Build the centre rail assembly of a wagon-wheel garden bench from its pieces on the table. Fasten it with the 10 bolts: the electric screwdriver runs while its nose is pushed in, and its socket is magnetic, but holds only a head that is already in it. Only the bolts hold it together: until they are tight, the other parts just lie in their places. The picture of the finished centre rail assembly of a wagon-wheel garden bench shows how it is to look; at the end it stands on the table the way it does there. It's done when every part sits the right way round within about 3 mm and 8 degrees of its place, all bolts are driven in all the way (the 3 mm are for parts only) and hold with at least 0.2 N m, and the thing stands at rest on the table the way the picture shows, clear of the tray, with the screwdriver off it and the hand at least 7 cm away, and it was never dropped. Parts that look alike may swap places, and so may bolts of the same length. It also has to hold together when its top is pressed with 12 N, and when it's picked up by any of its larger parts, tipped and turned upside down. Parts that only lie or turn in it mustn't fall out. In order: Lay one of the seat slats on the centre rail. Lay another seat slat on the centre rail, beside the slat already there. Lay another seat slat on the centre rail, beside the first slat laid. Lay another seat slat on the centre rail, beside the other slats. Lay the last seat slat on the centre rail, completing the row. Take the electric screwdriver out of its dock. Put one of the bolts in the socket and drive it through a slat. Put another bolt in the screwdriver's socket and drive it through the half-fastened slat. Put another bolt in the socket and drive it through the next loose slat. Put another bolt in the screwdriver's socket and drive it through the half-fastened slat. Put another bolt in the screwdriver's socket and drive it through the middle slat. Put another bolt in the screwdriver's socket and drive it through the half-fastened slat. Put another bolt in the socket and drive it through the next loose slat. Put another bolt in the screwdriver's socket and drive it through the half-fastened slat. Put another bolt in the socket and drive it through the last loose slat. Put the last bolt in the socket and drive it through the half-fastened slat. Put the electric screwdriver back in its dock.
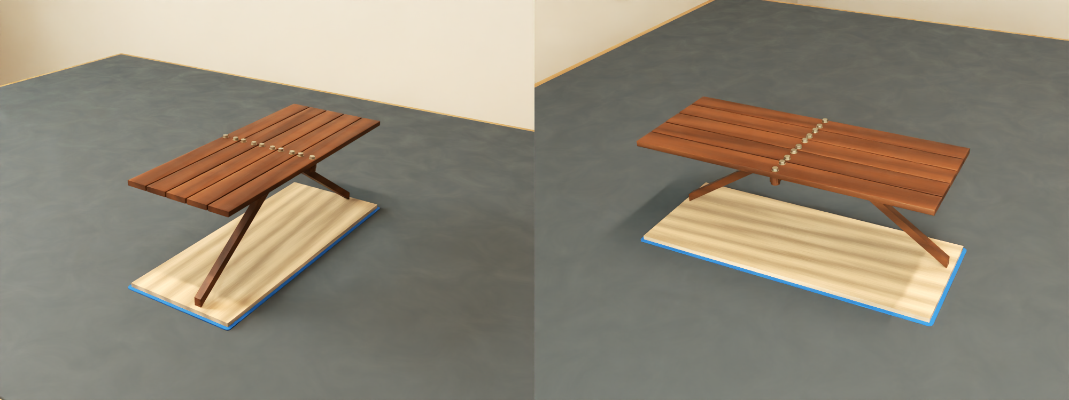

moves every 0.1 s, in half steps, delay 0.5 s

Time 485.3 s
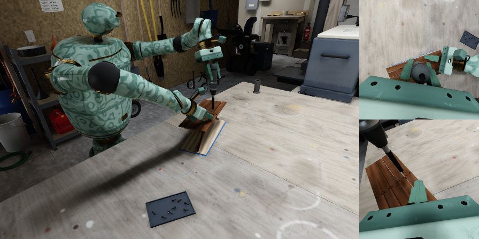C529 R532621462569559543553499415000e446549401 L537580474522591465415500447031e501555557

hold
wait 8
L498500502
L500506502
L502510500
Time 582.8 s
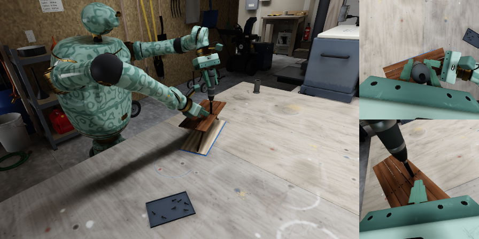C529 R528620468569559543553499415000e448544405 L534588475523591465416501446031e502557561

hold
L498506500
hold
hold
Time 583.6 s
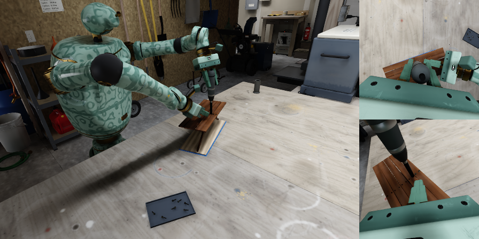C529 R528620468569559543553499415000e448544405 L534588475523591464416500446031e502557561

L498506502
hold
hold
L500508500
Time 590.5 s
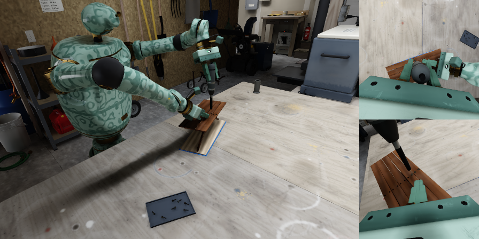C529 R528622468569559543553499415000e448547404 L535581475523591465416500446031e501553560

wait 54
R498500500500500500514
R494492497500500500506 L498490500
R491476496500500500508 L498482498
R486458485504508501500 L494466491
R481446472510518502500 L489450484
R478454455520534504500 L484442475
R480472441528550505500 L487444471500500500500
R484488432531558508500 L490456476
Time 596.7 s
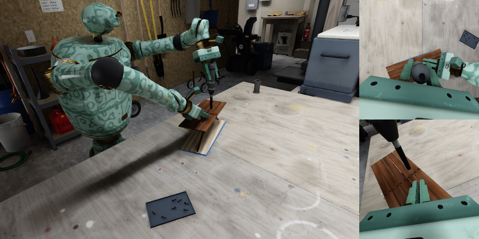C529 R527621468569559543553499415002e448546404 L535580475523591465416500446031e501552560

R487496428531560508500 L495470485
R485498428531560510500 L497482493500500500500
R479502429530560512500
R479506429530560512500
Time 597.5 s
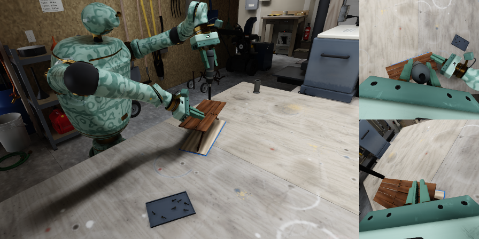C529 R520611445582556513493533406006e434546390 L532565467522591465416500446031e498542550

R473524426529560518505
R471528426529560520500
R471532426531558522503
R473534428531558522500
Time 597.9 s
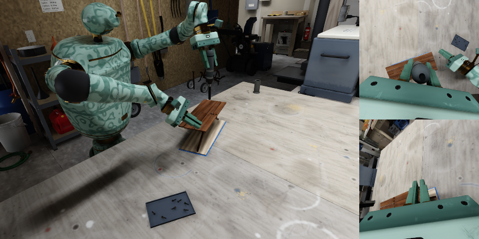C529 R516614430577563492452550428006e429548386 L532565467522591465416500446031e498542550

R476538431531558522500
R473544434530556524500
R470548433532556526500e502508498
R464552432532554526500
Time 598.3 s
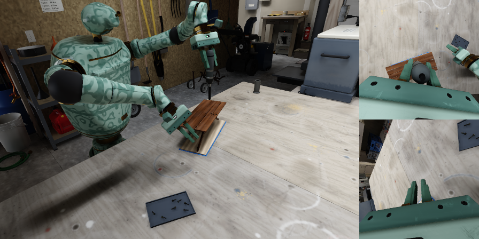C529 R510619414561576477421553469014e426548384 L532565467522591465416500446031e498542550

R464552432532554526500
R465550435532552526500
R466552439530548526500
R475546451525540521500
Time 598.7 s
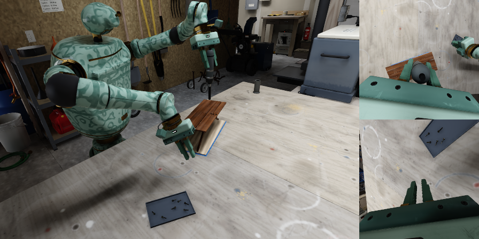C529 R504628400536590476410540516014e425550383 L532565467522591465416500446031e498542550

R486534467518528513500
R493516484509514508500
R497504495504506503500
hold
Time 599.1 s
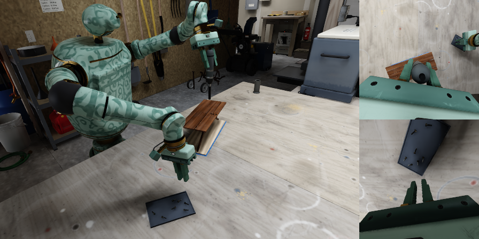C529 R497640385510599490419514558014e425555382 L532565467522591465416500446031e498543550

hold
hold
hold
hold
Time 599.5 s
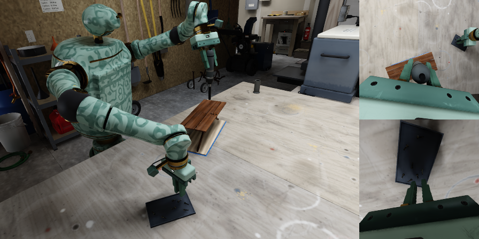C529 R494646379500600500430500572014e428561383 L532565467522591465416500446031e498543550

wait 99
R498500500500500500495
R500508498500498500500
R503520496
R503526496500498500500
R502524498498498500500
R502520500
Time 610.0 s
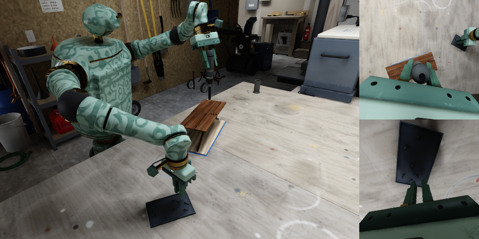C529 R494646379500600500431500572014e428562383 L532565467522591465416500446031e498543550

R502516502
R500510502500500500503
R498504500500500500503
R498500500500500500497
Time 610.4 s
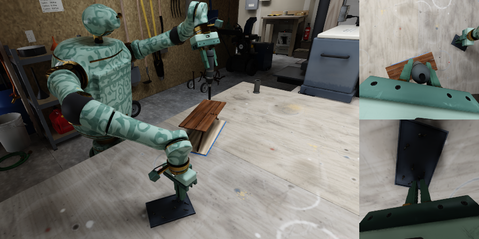C529 R495651378500600500430499571008e429564384 L532565467522591465416500446031e498543550

hold
hold
hold
hold
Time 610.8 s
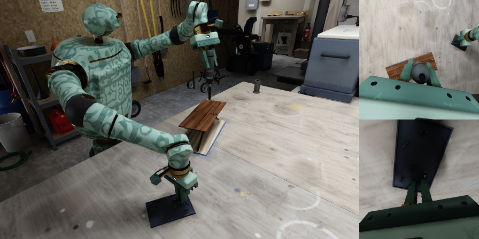C529 R495654378499600500429500571011e431567385 L532565467522591465416500446031e498543550

hold
hold
hold
hold
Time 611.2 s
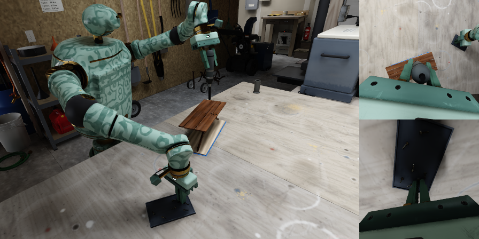C529 R495654378499600500429500571006e431567385 L532565467522591465416500446031e498543550

hold
hold
hold
R500500500
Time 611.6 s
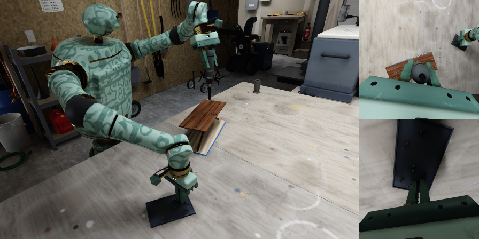C529 R495654378499600500429500571006e431567385 L532565467522591465416500446031e498543550

R500504500
R500506502
R498498502
hold
hold
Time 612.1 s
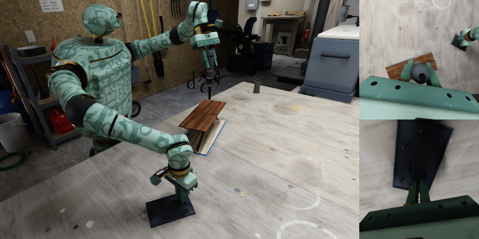C529 R495654378499600500429500571006e431567385 L532565467522591465416500446031e498543550

hold
hold
hold
hold
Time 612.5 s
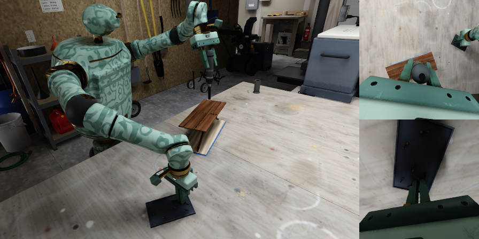C529 R495654378500600500429500571006e431567385 L532565467522591465416500446031e498543550

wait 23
R496498499
hold
R498500498
R500500500500500500494
hold
hold
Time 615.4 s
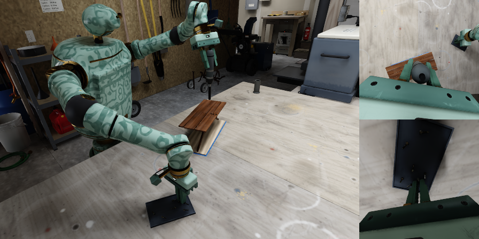C529 R495654378499600500429500571006e431567385 L532565467522591465416500446031e498543550

hold
hold
hold
hold
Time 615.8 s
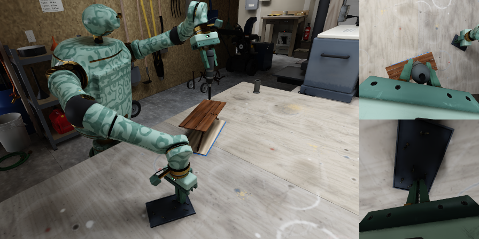C529 R495654378499600500429500571002e431567385 L532565467522591465416500446031e498543550

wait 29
R498496500
R498482500
R499466504500496498500
R503452515497486495500
R507448528493474493500
R512456543490458488500
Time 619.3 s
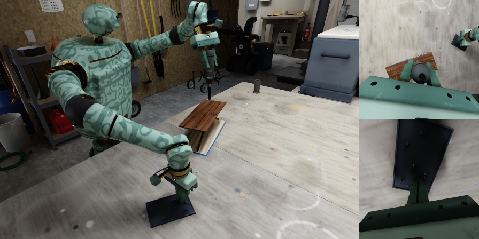C529 R495654378499600500429500571001e431567385 L532565467522591465416500446031e498543550

R518466556489444484500
R523472563486438479500e489480494
R525472566486438479500
R521474565486438477500
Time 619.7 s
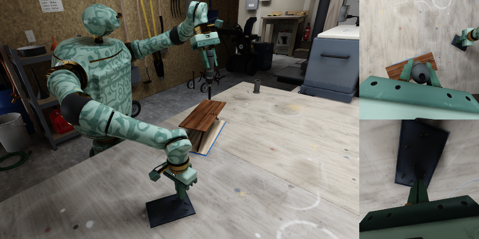C529 R495648379501600499426502567001e428564383 L532565467522591465416500446031e498543550

R519476564486438475500
R517476564485440473500
R517474564485442473500
R518472566483442472500
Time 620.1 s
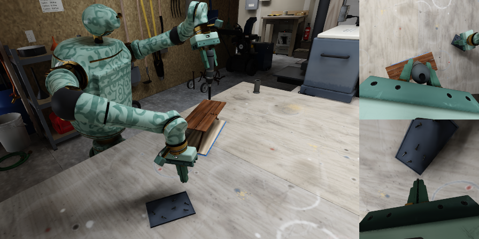C529 R499640390514599493408516535001e425558382 L532565467522591465416500446031e498543550

R520472567483442470500
R520470567484444467500e492506497
R520470567482444466500
R518472566480446464500
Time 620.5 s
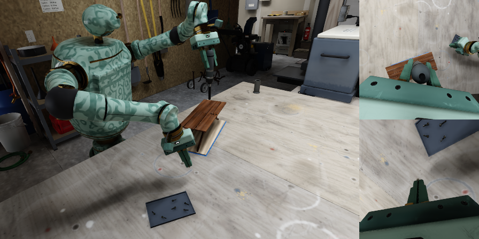C529 R504635403535593493407534488001e423558380 L532565467522591465416500446031e498543550

R516472566481448462500
R516468566479450460500
R518466566477450459500
R520466567477452457500
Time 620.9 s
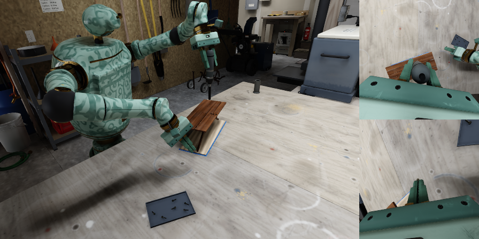C529 R508629417556583500430548447001e421559379 L532565467522591465416500446031e498543550

R520468567478454455500
R516468566476458453500
R514468568475460451500
R512466569475462451500
